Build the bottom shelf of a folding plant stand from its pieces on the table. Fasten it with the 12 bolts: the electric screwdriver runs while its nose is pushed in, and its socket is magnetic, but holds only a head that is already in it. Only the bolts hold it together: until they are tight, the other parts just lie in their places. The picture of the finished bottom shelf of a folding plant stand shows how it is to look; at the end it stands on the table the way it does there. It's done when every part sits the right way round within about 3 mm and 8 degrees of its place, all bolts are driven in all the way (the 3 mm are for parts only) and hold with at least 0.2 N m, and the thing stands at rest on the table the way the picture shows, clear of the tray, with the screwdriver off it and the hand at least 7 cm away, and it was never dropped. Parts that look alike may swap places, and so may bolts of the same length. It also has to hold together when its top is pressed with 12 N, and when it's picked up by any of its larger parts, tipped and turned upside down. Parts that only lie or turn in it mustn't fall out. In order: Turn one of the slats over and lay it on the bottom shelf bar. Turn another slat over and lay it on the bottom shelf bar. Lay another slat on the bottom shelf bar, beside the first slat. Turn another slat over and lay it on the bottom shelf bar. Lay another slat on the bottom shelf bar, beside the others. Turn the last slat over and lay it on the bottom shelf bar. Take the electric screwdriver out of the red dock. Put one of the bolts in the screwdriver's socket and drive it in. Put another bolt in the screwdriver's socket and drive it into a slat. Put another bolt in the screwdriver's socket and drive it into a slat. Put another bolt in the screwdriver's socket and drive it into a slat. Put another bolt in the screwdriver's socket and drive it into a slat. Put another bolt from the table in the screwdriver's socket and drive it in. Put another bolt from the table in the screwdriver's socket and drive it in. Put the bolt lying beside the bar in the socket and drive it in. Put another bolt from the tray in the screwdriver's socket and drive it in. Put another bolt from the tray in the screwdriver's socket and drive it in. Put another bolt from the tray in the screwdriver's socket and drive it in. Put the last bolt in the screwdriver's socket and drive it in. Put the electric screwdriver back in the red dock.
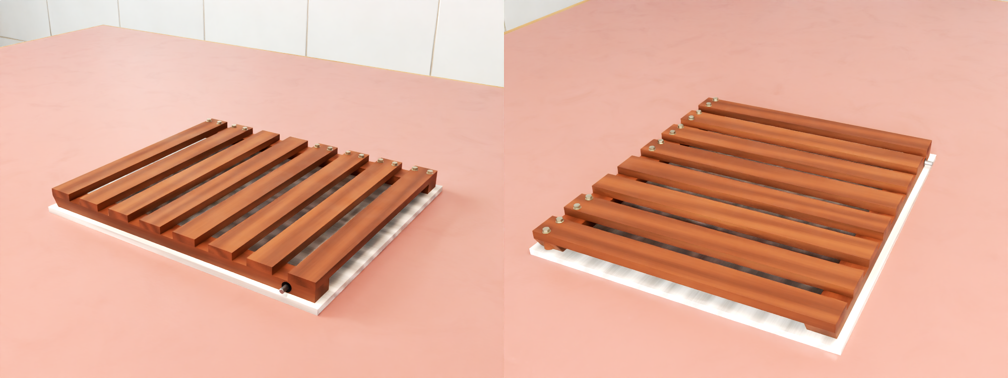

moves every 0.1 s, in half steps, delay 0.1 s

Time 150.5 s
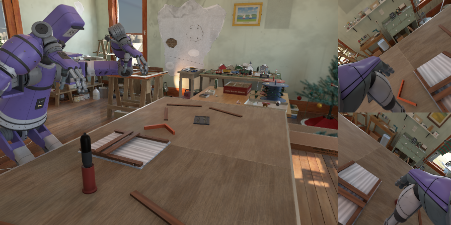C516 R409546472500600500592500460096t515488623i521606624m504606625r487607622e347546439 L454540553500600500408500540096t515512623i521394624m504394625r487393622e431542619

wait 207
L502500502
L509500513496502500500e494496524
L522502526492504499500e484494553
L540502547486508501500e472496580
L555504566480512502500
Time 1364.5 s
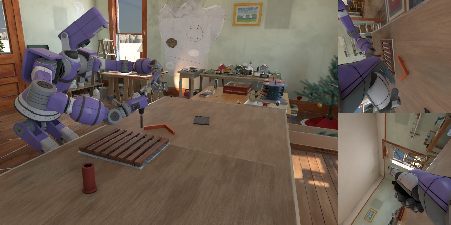C516 R468561540510468594598490485000t566595579i521534577m505529564r489528560e376554476 L490579618568558455565481574003t517466607i518440608m506456574r490460566e415549697

hold
hold
hold
hold
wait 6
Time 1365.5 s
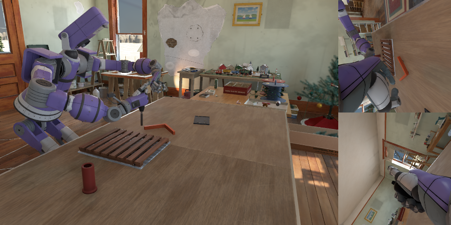C516 R468559540510468594598490485000t566595579i521534577m505529564r489528560e375553476 L490579618568558455565481574003t517466607i518440608m506456574r490460566e415549697

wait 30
L500500498500498502500t500499499i500501499
L500502494496492504500t501497498i501503498m500500499r500500499
L501506488491484507500t501494497i501506497m500500497r500500497
L499510482489476511500
L500510480487470513500m500500497r500500497
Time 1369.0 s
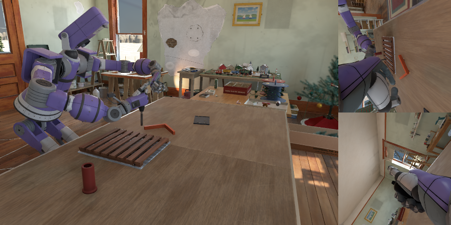C516 R468559540510468594598490485000t566595579i521534577m505529564r489528560e375553476 L490579618568559456562484577001t518465606i519441607m506456574r490460565e415550698

L502510478485468515500t500498499i500502500m500500497r500500497
L502510478485470515500t500498500m500500497
L502508478485470513500t499504503i499496503m500500502r500500504
L502508480485468513500m500499503
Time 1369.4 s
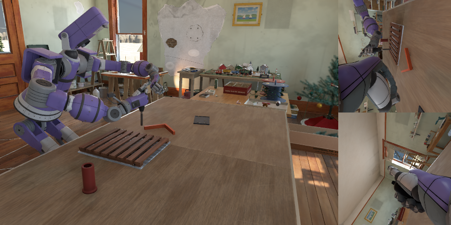C516 R468559540510468594598490485000t566595579i521534577m505529564r489528560e375553476 L491582613571562466545498589000t518460604i519446605m506456569r490460561e414550698

L502508480485468513500
L502508478485470513500m500500502
L502510478485470515500e508486495
L500510478485470515500
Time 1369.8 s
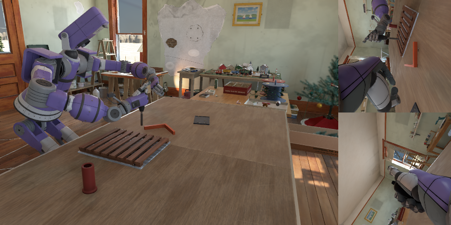C516 R468559540510468594598490485000t566595579i521534577m505529564r489528560e375553476 L491584609571566477519514597000t517464607i518442608m506455572r490460566e415550698

L500508476485468515500m500500502
L502510478485468515500
L504510480485468513500m500500501
L504508480485468513500
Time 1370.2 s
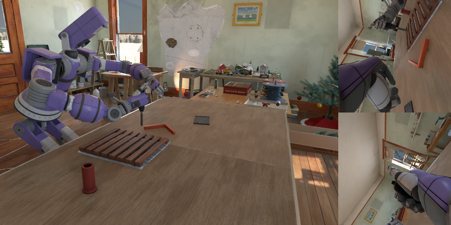C516 R468559540510468594598490485000t566595579i521534577m505529564r489528560e375553476 L491586604568572485495525597000t517464607i518442608m506456574r490460566e417551695

L504506480485468513500
L504508478485468513500
L504508478485468513500
L504508478485468515500
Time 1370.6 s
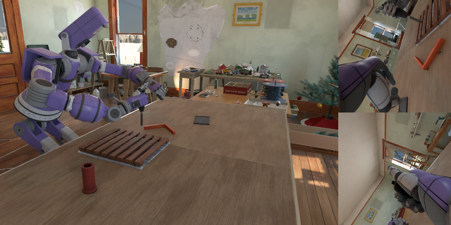C516 R468559540510468594598490485000t566595579i521534577m505529564r489528560e375553476 L492589600563578492470534589000t517464607i518442608m506456574r490460566e419560690

L504508478485468515500
L504508480485468513500
L504510480485468513500
L506510480487468513500
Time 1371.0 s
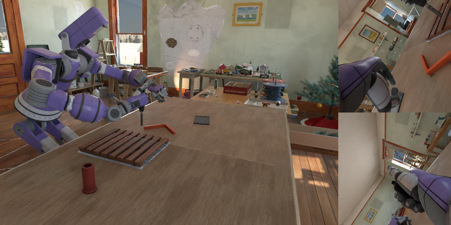C516 R468559540510468594598490485000t566595579i521534577m505529564r489528560e375553476 L493590596556583496449538577000t517464607i518442608m506456574r490460566e421568683

L504510478487468513500
L502510478485470513500
L504510480485470513500e513518457
L504510480487468515500
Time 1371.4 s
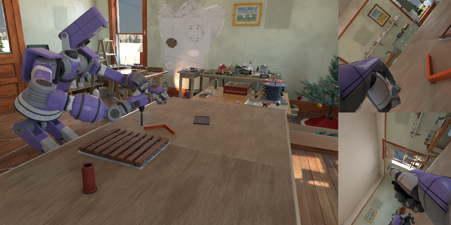C516 R468559540510468594598490485000t566595579i521534577m505529564r489528560e375553476 L493593591547588499427539556000t517464607i518442608m506456574r490460566e423574673

L504508480487468515500
L503508482485468513500
L503508482485470513500
L504510480487470513500
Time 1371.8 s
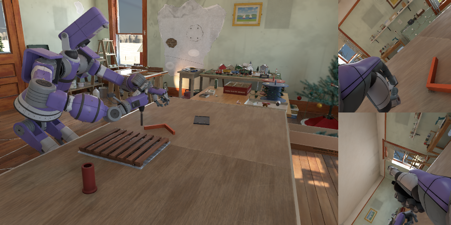C516 R468559540510468594598490485000t566595579i521534577m505529564r489528560e375553476 L494595587538593499414536535000t517464607i518442608m506456574r490460566e426578664

L506510480487468515500
L506510480485468515500
L503510482485470513500e507502456
L501510482487468513500
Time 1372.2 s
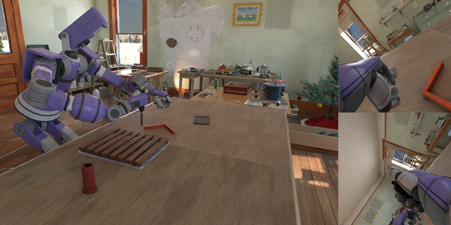C516 R468559540510468594598490485000t566595579i521534577m505529564r489528560e375553476 L494597583527596496404527507000t517464607i518442608m506456574r490460566e427580653

L504508480487468513500
L504508480485470513500
L504512480485470513500
L503520484487470513500
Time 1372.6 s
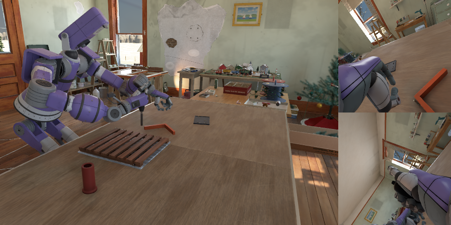C516 R468559540510468594598490485000t566595579i521534577m505529564r489528560e375553476 L495599579520598492403518485000t517464607i518442608m506456574r490460566e428581643

L501528490487470513500
L498538500489476511500
L495548510494488506500
L495546516498496502500
